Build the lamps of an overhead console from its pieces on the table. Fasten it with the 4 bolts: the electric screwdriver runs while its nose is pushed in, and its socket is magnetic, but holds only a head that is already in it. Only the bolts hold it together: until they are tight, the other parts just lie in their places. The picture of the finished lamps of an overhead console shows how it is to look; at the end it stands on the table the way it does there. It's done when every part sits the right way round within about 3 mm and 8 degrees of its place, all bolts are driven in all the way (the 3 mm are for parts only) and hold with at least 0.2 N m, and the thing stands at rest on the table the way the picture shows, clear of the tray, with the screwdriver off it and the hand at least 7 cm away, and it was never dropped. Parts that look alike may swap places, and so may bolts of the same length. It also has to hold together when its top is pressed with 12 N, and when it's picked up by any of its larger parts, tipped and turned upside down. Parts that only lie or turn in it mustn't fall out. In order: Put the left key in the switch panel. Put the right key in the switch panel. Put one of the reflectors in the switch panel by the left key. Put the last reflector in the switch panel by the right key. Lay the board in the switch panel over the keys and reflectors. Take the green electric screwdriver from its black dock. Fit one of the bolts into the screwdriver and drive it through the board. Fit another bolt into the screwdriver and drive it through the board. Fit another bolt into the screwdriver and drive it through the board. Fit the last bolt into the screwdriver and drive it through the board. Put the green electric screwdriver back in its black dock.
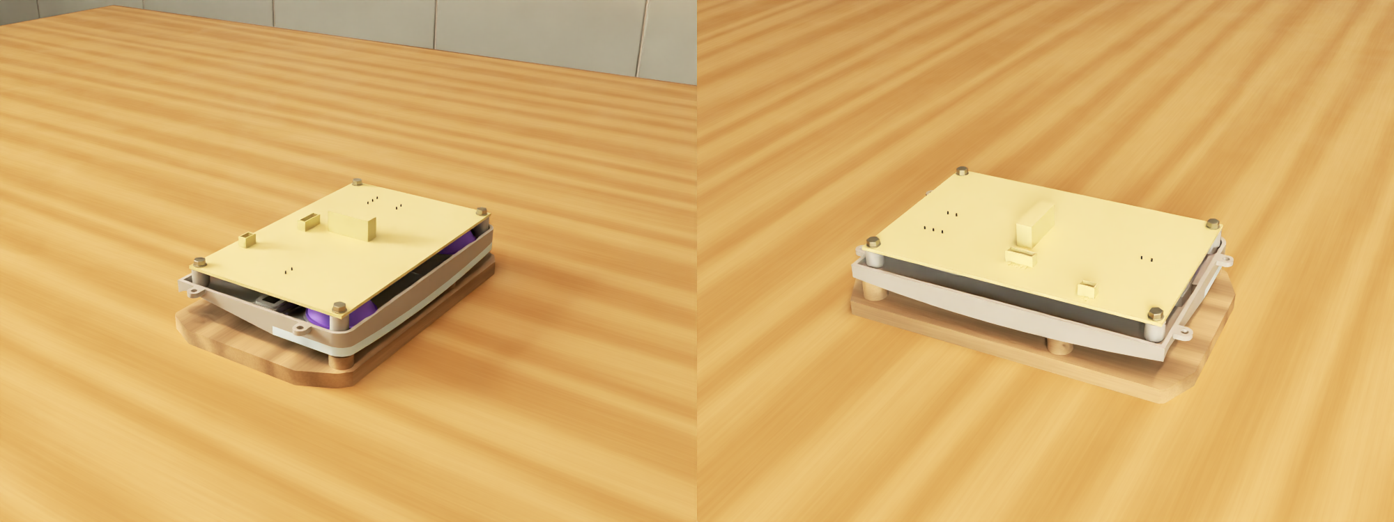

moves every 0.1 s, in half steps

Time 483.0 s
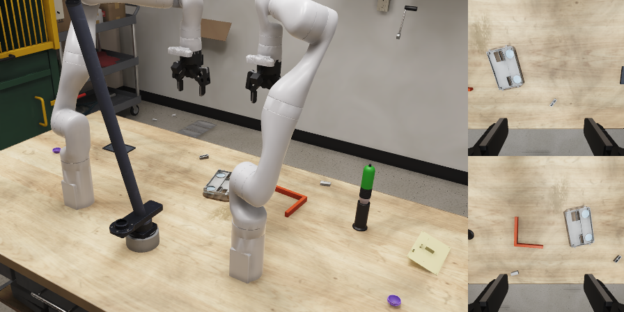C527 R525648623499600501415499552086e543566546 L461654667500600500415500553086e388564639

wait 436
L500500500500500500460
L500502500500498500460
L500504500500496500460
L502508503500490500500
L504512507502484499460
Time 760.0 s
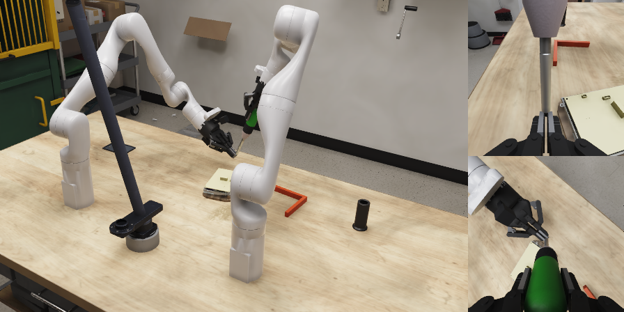C527 R517674660468593518593528524036e537573571 L500715670569557456447500415002e406602689

R497498499500504500500
R499498498502496499500
R501500497498504501500
R502500499493514504500
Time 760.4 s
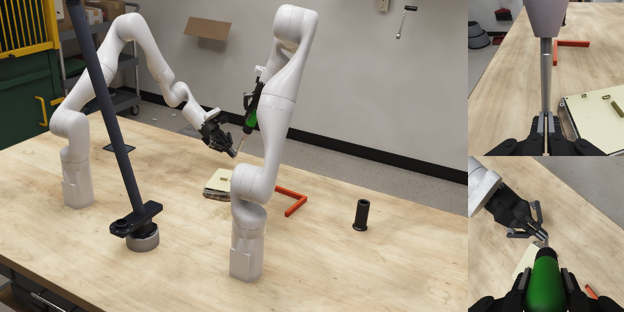C527 R517674659468593519594528520036e536572570 L500715670569557456447500415002e406602689

R502498499497508502500
R500498500502496499500
R499498498502494499500
hold
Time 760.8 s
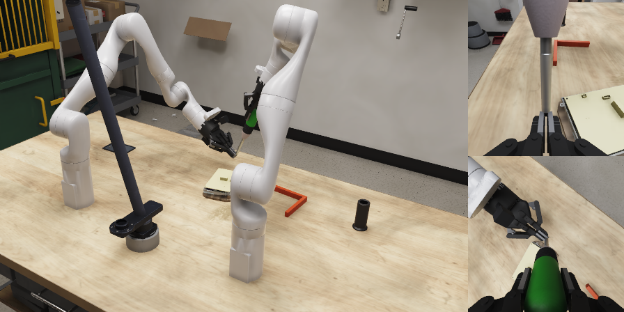C527 R517674659468593518594528521036e536573571 L500715670569557456447500415002e406602689

R500498500
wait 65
L500502500500500500508
hold
hold
L500500500
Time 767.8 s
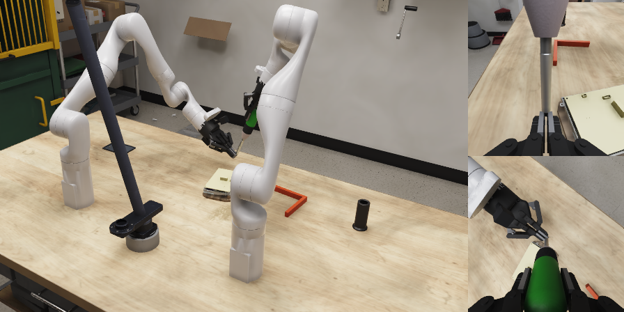C527 R517674659468593518594528520036e536573571 L500715670569557456447500415002e406602689

hold
hold
hold
hold
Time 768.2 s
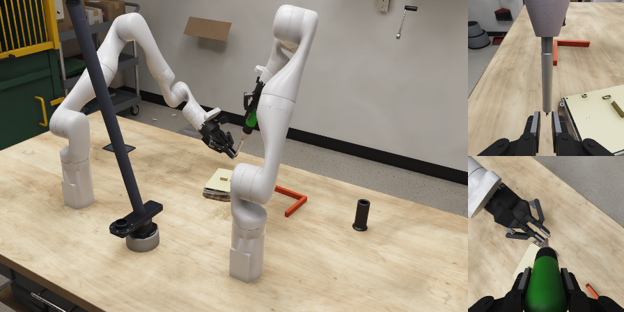C527 R517674659468593518594528521036e536573571 L500715670569557456447500415014e406602689

hold
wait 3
R501494497
R502488496499500498500 L498498501
R500484496498500497500 L495494503e501492494
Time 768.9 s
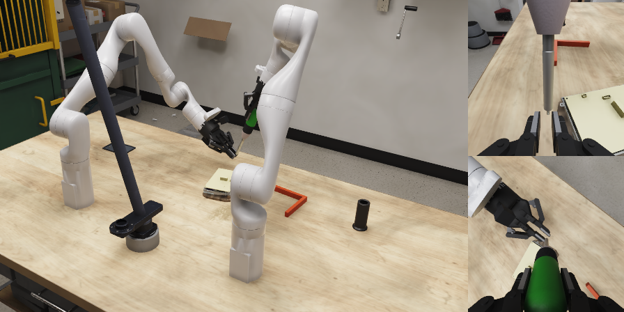C527 R517673659468593518594528520036e536572570 L500715670569557456447500415014e406602689

R497484495496502493500 L488492508
R489488490492502488500 L484490505497496502500
R482488490489504483500 L482490502494492506500
R478494488486506478500 L483488492489490509500
